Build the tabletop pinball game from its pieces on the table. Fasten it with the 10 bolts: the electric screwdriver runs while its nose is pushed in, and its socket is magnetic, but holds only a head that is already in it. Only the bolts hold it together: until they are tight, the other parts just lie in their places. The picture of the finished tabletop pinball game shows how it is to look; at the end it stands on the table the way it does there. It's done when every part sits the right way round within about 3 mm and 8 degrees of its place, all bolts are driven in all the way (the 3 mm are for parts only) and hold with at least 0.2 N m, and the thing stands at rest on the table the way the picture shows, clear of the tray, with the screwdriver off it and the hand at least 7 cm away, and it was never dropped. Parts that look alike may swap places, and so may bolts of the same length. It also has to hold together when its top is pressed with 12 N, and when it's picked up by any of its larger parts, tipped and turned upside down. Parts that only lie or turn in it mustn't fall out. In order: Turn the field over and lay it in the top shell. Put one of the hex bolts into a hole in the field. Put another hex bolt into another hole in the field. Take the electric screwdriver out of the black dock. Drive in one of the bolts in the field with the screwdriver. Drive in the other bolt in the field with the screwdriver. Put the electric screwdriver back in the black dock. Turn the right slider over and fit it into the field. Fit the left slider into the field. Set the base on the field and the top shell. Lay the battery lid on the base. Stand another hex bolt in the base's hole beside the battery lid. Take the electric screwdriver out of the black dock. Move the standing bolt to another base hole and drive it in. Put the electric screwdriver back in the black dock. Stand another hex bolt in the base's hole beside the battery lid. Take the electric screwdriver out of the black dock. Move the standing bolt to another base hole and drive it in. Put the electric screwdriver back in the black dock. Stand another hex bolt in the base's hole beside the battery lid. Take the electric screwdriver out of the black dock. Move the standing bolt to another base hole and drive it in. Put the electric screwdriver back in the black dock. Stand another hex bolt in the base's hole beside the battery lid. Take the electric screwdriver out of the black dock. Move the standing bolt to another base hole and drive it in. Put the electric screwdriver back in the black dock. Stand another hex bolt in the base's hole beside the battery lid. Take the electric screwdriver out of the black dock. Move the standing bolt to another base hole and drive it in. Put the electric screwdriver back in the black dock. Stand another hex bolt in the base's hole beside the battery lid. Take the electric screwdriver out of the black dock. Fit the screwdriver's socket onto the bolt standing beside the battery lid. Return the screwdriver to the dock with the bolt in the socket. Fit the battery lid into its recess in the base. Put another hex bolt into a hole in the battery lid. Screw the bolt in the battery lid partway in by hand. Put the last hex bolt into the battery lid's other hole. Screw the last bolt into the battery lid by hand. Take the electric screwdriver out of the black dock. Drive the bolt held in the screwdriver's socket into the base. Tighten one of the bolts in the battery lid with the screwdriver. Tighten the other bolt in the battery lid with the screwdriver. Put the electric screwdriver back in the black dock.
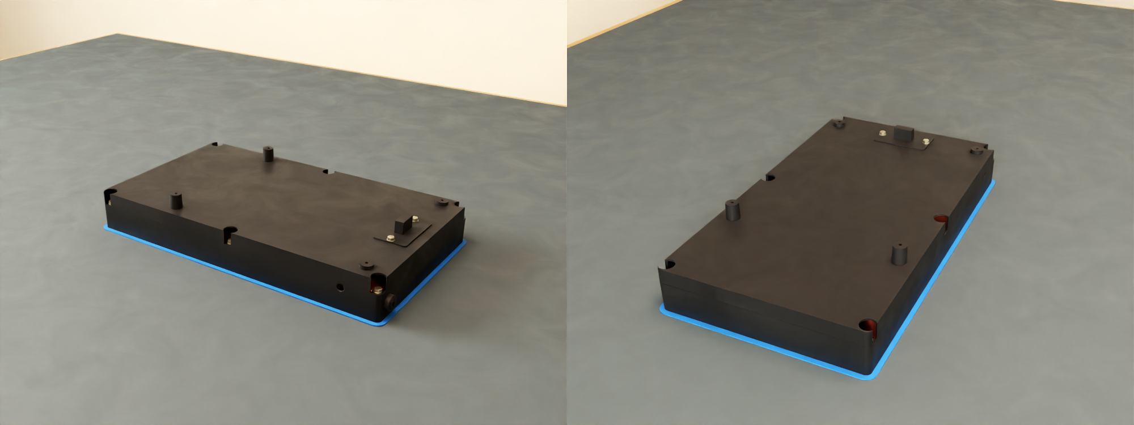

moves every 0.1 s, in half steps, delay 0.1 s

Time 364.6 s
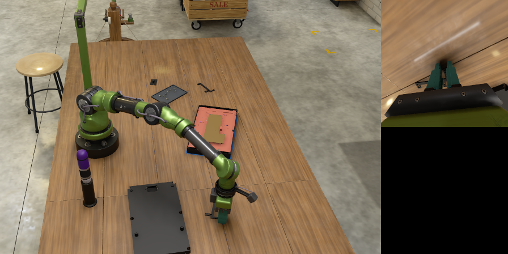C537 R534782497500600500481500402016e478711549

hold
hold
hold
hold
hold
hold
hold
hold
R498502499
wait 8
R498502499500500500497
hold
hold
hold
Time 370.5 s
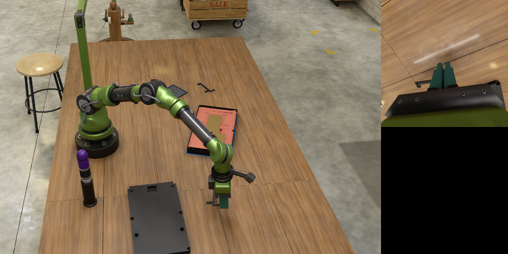C537 R535768503515599500496500400008e475694555

R511462556502462463500
R510474560506462462500e439446488
R510482560510462461500
R512488561512462464500
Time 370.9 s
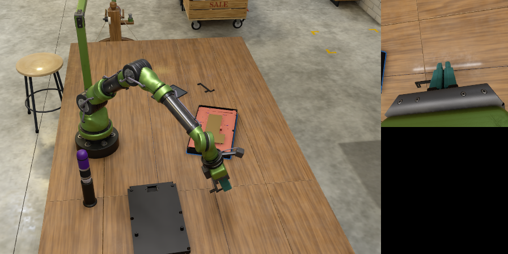C537 R538761516541590511525500403008e462677557

R513492563514462464500
R511494563517462466500e480506470
R507494561521462467500e497516476
R505494563523460468500e506524477
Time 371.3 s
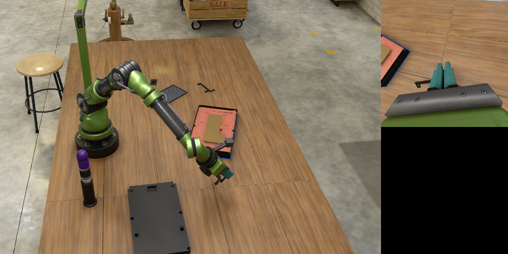C537 R540759530557574535551500414008e454675551

R503496562523460468500e512532475
R504496564527462469500e520538477
R502498564528462471500e528546480
R501502561529462476500e535556482
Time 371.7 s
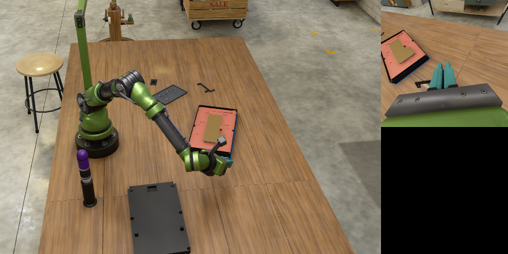C537 R541758544558551564574501433008e457681546

R500508557530464478500
R500512551529468482500e535568484
R498516544526472485500
R499522535518478489500
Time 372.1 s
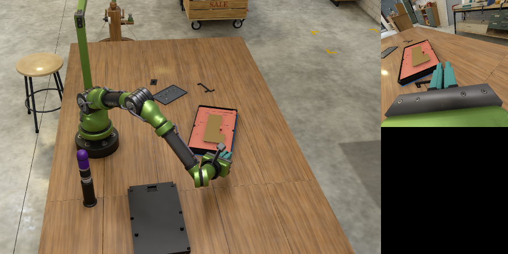C537 R541760556544527586589500454008e464695542

R498528520513486494500
R499528510507492498500
R499524502
R499516497
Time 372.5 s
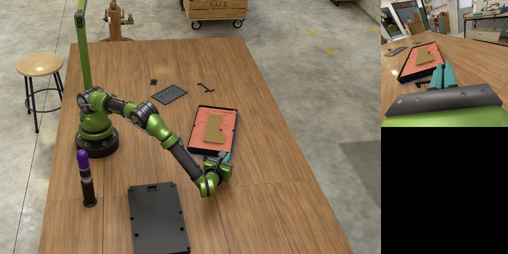C537 R541766560536518592593500463008e468706539

R496510494
R495506488
R495504484
R492506480497500501500
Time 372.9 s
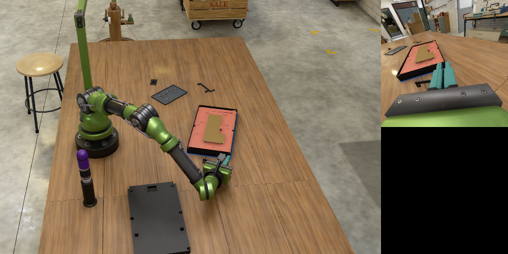C537 R540767558536517592593500463008e468708538

R490508480493500502500
R490510480485500506500
R492514480476500509500
R494516481468500513500
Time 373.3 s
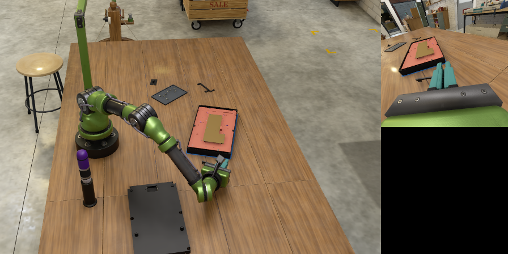C537 R538768554536524590593500463008e467707538

R492520480463500515500
R491522482461500517500
R493522483461500517500
R494522485463500515500
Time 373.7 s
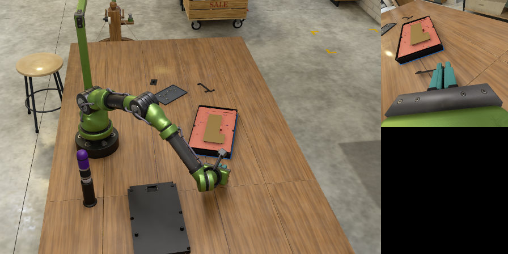C537 R536772550532552580593500463008e468699543

R496522486464500514500
R495520488464500514500
R495518490466500514500
R495518490466500514500
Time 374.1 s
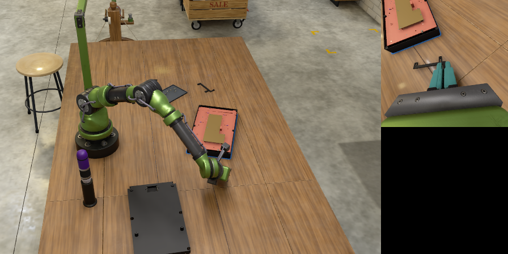C537 R535777547525574563593500463008e470692551

R496516492466500514500
R499512496466500514500
R501512498466500514500
R500510500461500517500
